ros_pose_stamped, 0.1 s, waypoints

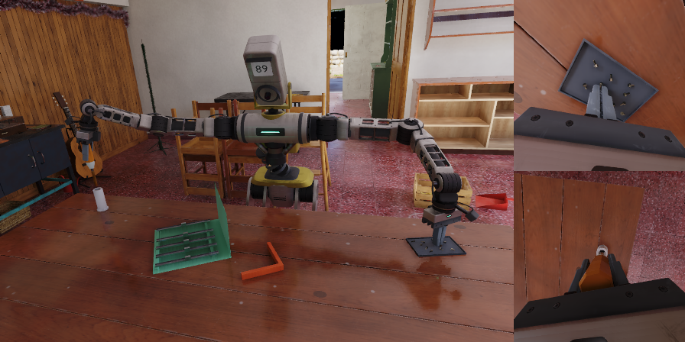R 286 -757 1013, 8 -25 -96, -94 -34 1, 33. L 331 597 775, 0 0 -100, 57 -82 0, 2. Base. Camera 1347 304 1417, -89 -27 -37, -26 96 -6
right_pose: {position: {x: 0.2864, y: -0.7565, z: 1.0128}, orientation: {x: 0.811, y: -0.570, z: 0.108, w: 0.079}}
right_gripper: {position: 0.0325}
left_pose: {position: {x: 0.3306, y: 0.5966, z: 0.7750}, orientation: {x: 0.954, y: 0.299, z: 0.000, w: 0.001}}
left_gripper: {position: 0.0017}
base: {forward: 0.0000, left: 0.0000, turn_left: 0.000}

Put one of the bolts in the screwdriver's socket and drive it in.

right_pose: {position: {x: 0.2864, y: -0.7564, z: 1.0133}, orientation: {x: 0.810, y: -0.571, z: 0.108, w: 0.080}}
right_gripper: {position: 0.0226}
left_pose: {position: {x: 0.3304, y: 0.5976, z: 0.7795}, orientation: {x: 0.955, y: 0.297, z: -0.002, w: 0.003}}
left_gripper: {position: 0.0000}
base: {forward: -0.0004, left: 0.0000, turn_left: 0.000}
